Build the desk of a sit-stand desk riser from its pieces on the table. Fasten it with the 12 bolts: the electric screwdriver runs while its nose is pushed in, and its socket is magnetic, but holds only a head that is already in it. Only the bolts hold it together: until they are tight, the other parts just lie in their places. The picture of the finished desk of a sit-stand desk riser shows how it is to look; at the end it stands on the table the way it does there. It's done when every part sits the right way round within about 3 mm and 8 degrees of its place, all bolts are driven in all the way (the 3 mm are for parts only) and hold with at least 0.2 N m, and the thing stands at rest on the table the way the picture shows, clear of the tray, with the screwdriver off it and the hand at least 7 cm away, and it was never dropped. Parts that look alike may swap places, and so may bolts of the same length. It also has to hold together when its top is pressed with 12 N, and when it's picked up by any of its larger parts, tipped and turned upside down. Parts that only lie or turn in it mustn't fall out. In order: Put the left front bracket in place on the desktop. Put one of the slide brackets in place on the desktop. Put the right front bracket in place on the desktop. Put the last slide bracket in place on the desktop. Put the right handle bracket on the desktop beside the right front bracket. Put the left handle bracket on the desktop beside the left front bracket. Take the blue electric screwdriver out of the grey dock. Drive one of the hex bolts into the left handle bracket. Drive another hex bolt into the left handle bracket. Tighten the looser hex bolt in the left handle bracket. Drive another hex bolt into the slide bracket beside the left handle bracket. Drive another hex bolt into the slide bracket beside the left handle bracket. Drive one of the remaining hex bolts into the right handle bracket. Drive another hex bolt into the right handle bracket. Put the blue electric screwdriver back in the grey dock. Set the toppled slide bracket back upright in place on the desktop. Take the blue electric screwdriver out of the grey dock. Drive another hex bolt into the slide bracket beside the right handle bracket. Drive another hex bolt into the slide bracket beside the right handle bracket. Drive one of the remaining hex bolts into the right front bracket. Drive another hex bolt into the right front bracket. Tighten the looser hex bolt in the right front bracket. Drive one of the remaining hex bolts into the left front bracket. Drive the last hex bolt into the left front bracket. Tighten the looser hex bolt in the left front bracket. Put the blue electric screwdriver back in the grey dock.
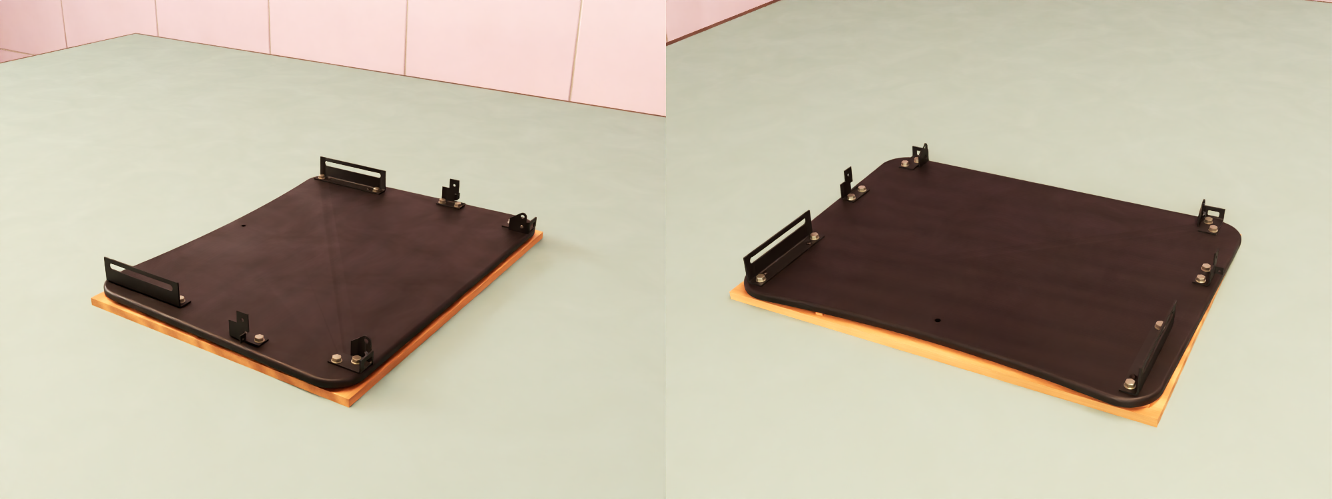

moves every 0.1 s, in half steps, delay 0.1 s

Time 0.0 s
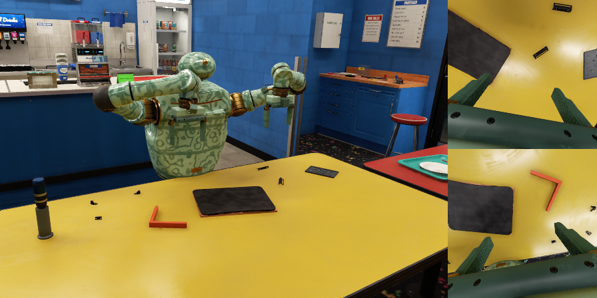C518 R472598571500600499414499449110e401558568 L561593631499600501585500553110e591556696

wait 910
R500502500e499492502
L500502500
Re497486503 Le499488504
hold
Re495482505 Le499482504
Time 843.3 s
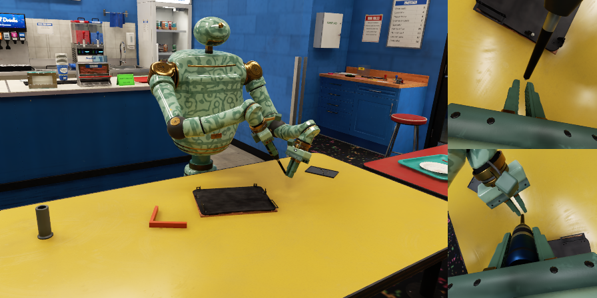C518 R559615613550583525520517403036e460591601 L577647622464592482454499589011e572612699

R496492499501500502500 L502486506
L494482518499502496500e502506516
L485480535497504495500
L468492556498504494500
R496496501498502501500 L449504572497504490500e480526574
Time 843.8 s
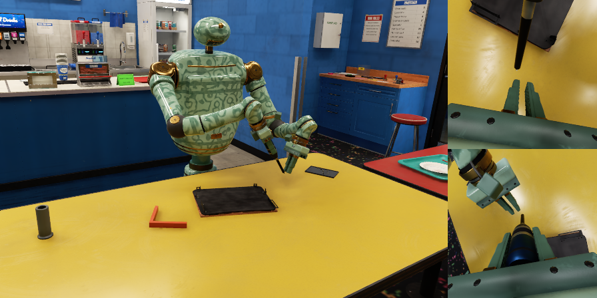C518 R558614612549584525519517403036e460589599 L575643627466592481455502590011e573614703

R490498494493504514500 L436510577496508486500
R484498488489506530500 L429512575495512481500e461528577
R486506485486508539500 L427514559494516471500
R488514485482510542500 L426512541494520462500
R488518485482512540500 L433506512496526455500
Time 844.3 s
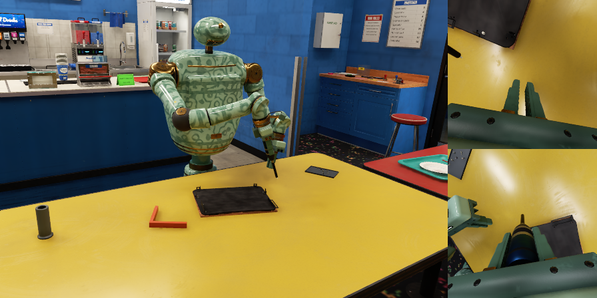C518 R555616610529595514511512401036e465581598 L557646645484597479467515593011e564621723

R488520485481510538500 L442504485498528453500e446514475
R493516488487508528500 L452504461499526451500e425516454
R496508493492506517500 L461506446503526449500e426510441
R495504497496502507500 L469510432506528447500e442502431
R498498501 L475516422508526446500e455492423
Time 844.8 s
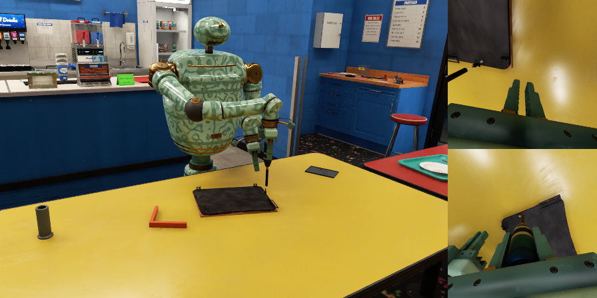C518 R553621606503600501501501400036e477572601 L543648637524595479501522598011e547625716

L478520417511526449500e467484416
L480524416514524451500
L485528429511518458500
L490532449508514469500
L495532472506508484500
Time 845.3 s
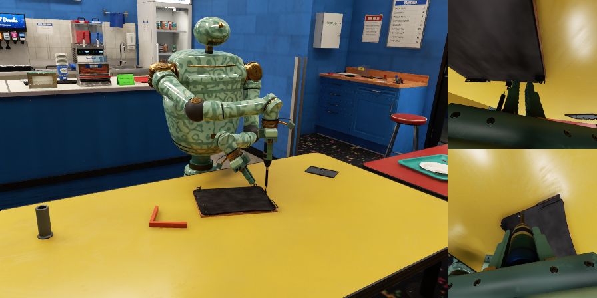C518 R552622606503600500501500400036e478572601 L537655616560578480527504596011e539620693

L499528490503504495500
L500520500
L501510502
hold
hold
hold
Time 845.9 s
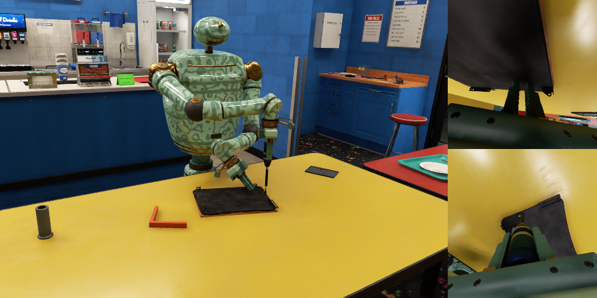C518 R553621606503600500501500400036e478572601 L537660613563575480530500595011e539617688

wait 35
R498500501
R496502499
R494504500
R494506500
R494508500
R494508500
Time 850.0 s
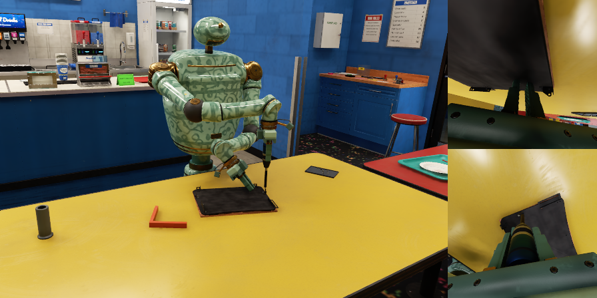C518 R552623606503600500501500400036e476573601 L537660613563575479530500595011e539618688

R496508499
R498508499
R500508500
R501508502
R502506501
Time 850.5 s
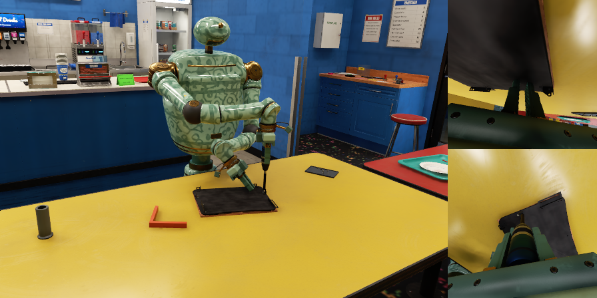C518 R551626606503600500501500400036e476575601 L537660613563575479530500595011e539618688

R502506499498500501500
R500504500
R498504501
R499502502
R501502502
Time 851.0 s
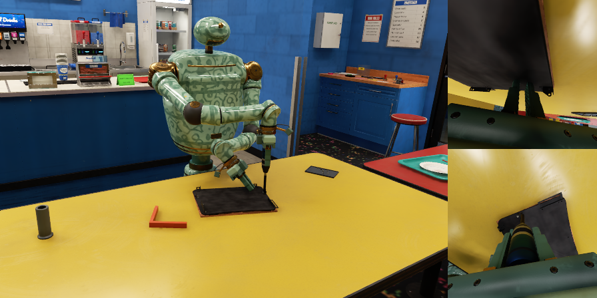C518 R551628606503600500501500400036e476576602 L537660613563575479530501595011e539618688

R500502500
R500502500
R498502501
R500502500
R500502500
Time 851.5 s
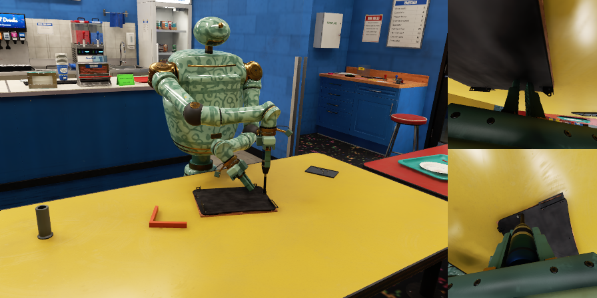C518 R551629606503600500501500400036e476576602 L537660613563575479530501595011e539618688

R500498500 L500500500500500500500
hold
hold
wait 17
R500500500 L500504500
R498502501
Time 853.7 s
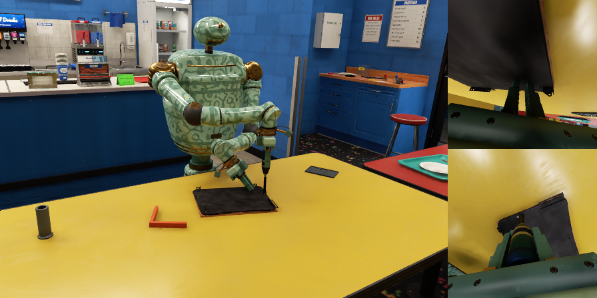C518 R551630606503600500501500400036e476577602 L537660613563575479530500595011e539617688

R500506500 L500506500
R500508500
R499508498
R498510499
hold
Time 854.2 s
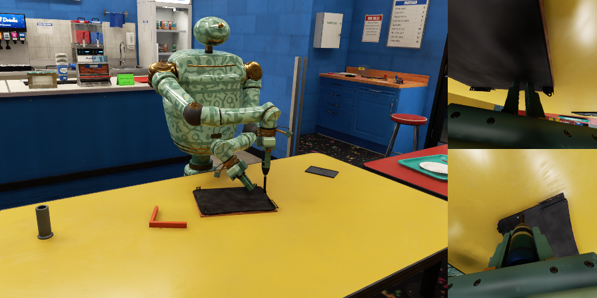C518 R551630606503600500501500400036e476577602 L537660613564574479530501595011e539617688

R498508501501500502500
hold
R498508501
hold
R498508501
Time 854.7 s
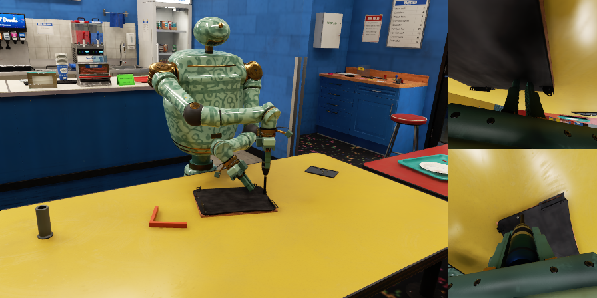C518 R551630606503600500501500400036e476577602 L537660613564574479530501595011e539617688

hold
R498510501
hold
hold
hold
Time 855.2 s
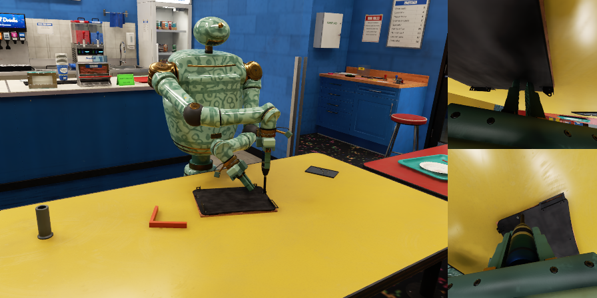C518 R551631606503600500501500400036e476577602 L537660613564574479530501595011e539617688

hold
hold
hold
hold
hold
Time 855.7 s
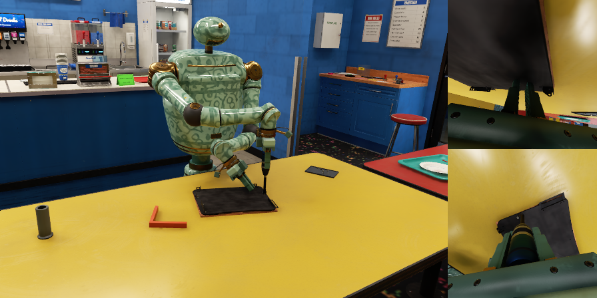C518 R551631606503600500501500400036e476577602 L537660613564574479530501595011e539617688

hold
hold
hold
hold
hold
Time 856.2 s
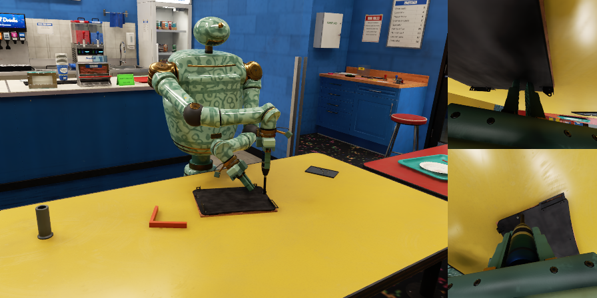C518 R551631606503600500501500400036e476577602 L537660613564574479530501595011e539617688

hold
hold
hold
hold
hold
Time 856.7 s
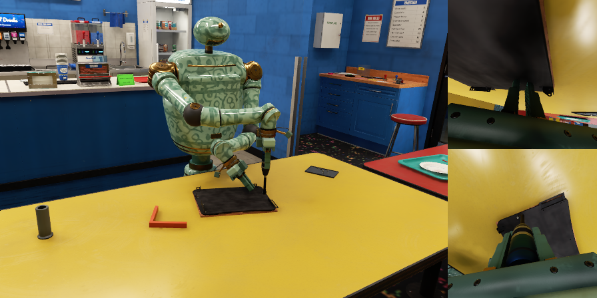C518 R551631606503600500501500400036e476577602 L537660613564574479530501595011e539617688

hold
hold
hold
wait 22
R498504501
R498502501
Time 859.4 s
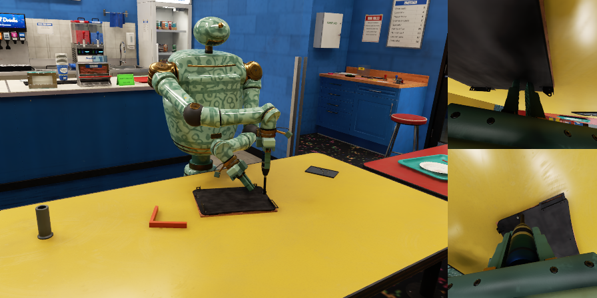C518 R551631606503600500501500400036e476577602 L537660613564574479530501595011e539617688

R498496501
R496490501
R495486503
R494484510
R495490514
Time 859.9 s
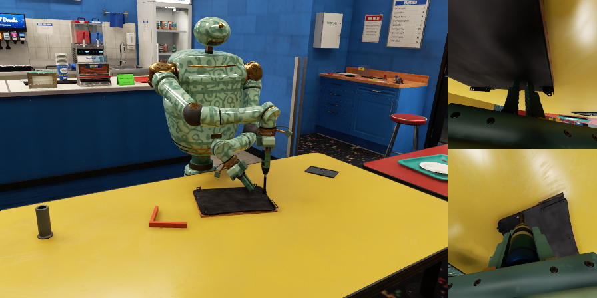C518 R551629606503600500501500400036e475577602 L537660613564574479530500595011e538618688

R498496515
R499500513
R500502508
R501504504
R500504500
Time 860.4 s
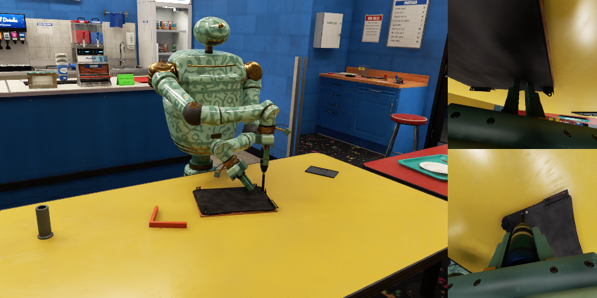C518 R550629610502600500501500400036e476576602 L537660613564574479530500595011e538617688

R500502500
hold
hold
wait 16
R502498499
hold
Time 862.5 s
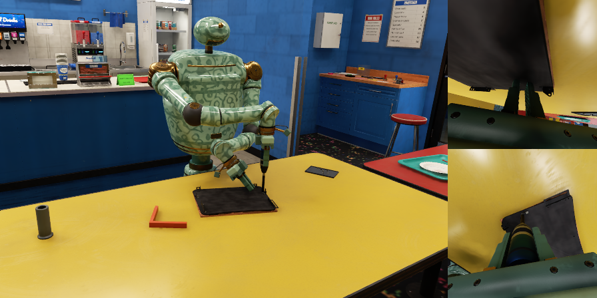C518 R550630610502600500501500400036e476577602 L537660613564574479530500595011e538617688

R502498501
R502500501
R502502499
R500502500
R500504500
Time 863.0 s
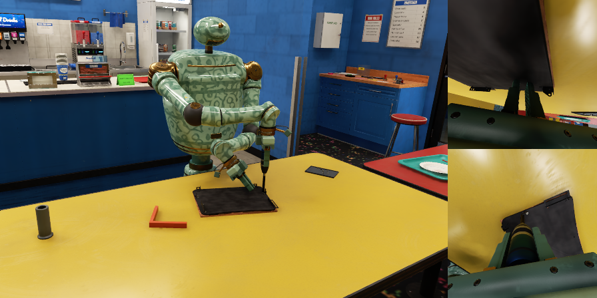C518 R551630610502600500501500400036e476577602 L537660613564574479530500595011e538617688

R500502500
R500504500
R500506500
hold
R500506500
hold
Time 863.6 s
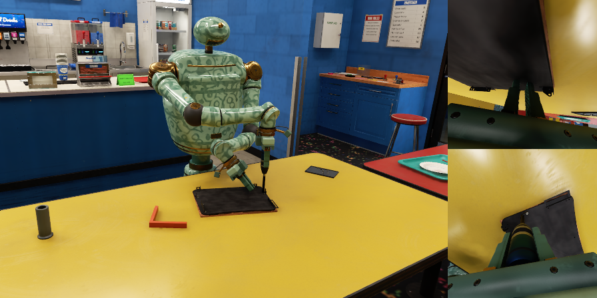C518 R551631610502600500501500400036e476577603 L537660613564574479530500595011e538617688

R500506500
R500508500
hold
hold
hold
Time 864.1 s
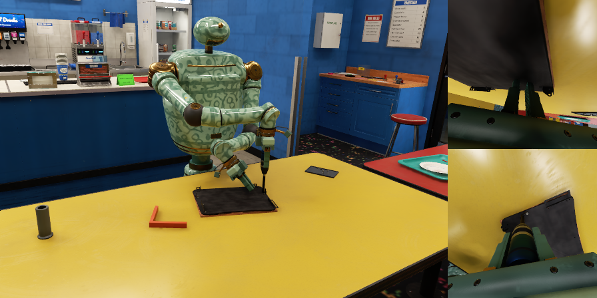C518 R551631610502600500501500400036e476578603 L537660613564574479530501595011e539617688

hold
hold
hold
hold
hold
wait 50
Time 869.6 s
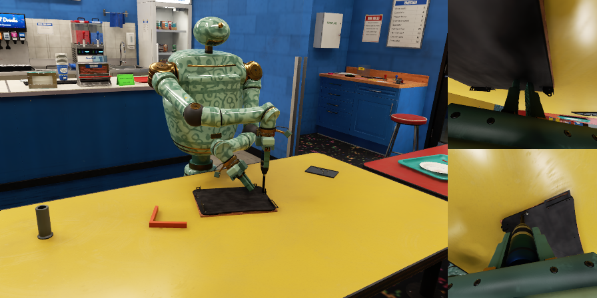C518 R551631610502600500501500400036e476577603 L537660613564574479530501595011e539617688

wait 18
R500504500
R500492500
R500476500
R496450499
R492430500
R492450500500500500500
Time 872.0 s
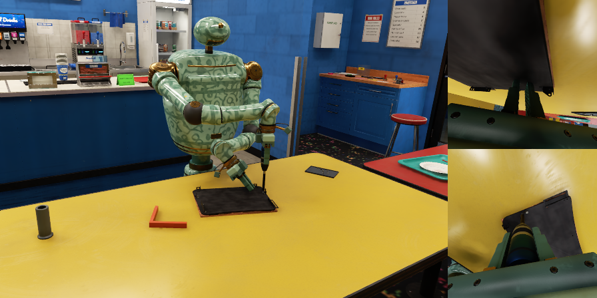C518 R550625610502600500501500400036e476574601 L537660613564574479530500595011e538617688

hold
R500496500 Le516494491
Le528488482
Le534486479
R500498500 L501502502e528488482
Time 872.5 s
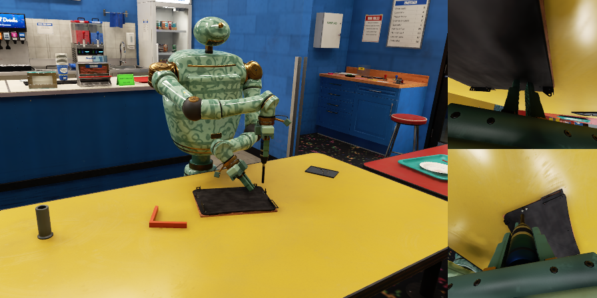C518 R549619610502600500501500400036e475571599 L537660613564574479530501595011e541616686

L501494502
L501478502
L499454502
L503438510
L513438525501500502500
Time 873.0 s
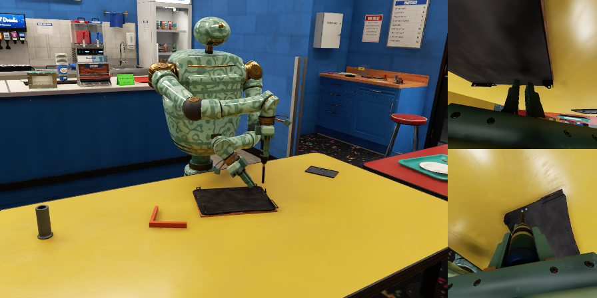C518 R549619610502600500501500400036e475571599 L537654613563575479531501595011e544616685

L528450544
L545468567503498503500
L555482581503498505500e529524577
L559490581504500507500
L562496578505500511500
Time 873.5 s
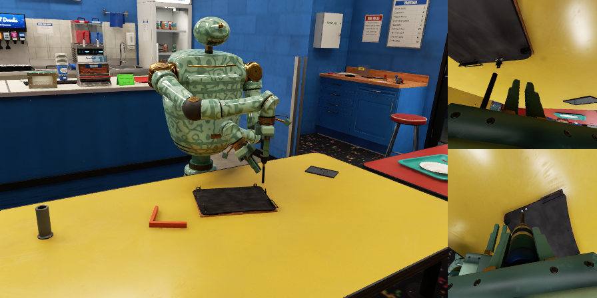C518 R549619610502600500501500400036e475571599 L546643627560578480531501595011e546622700

L570498574506498513500e545506575
L574492569506498515500
L579484564507500519500e541494561
L581478561508500521500
L582472557508498521500e517494541
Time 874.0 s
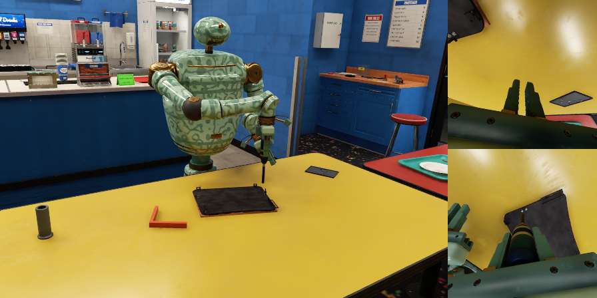C518 R549619610502600500501500400036e475571599 L565640646547586484531501595011e559622720

L578472550508498521500
L568478536508500521500e548482516
L557480526507500519500e601454521
L561478525509500518500e612436524
L567478527510498522500e607426527
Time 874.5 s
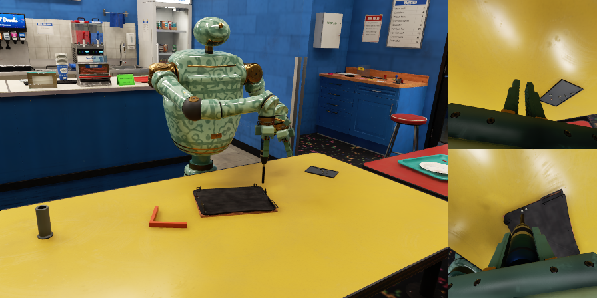C518 R549619609502600500501500400036e475571599 L585634658530595489531501595011e572617729

L569476525508498523500e595424528
L554480517505500519500e566438524
L532486510503500512500e539458514
L514492505
hold
